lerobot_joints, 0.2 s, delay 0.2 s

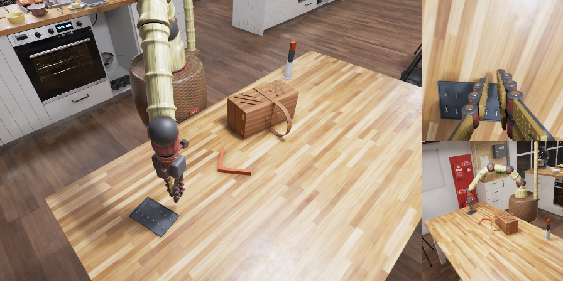R joints 36 37 29 69 0 44 34, 580 -402 839, -1 1 -100, 94 34 0, 14. Torso joints 225. Base. Camera 1090 -685 1587, -55 49 -67, 68 73 -2
{"j1.pos": 36.3, "j2.pos": 37.5, "j3.pos": 28.6, "j4.pos": 69.5, "j5.pos": 0.2, "j6.pos": 44.4, "j7.pos": 33.8, "grip.pos": 11, "t1.pos": 225.0, "forward.pos": 0.0, "left.pos": 0.0, "turn_left.pos": 0.0}

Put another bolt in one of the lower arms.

{"j1.pos": 39.5, "j2.pos": 46.3, "j3.pos": 25.7, "j4.pos": 61.1, "j5.pos": -0.1, "j6.pos": 46.5, "j7.pos": 36.0, "grip.pos": 11, "t1.pos": 225.0, "forward.pos": 0.0, "left.pos": 0.0, "turn_left.pos": 0.0}
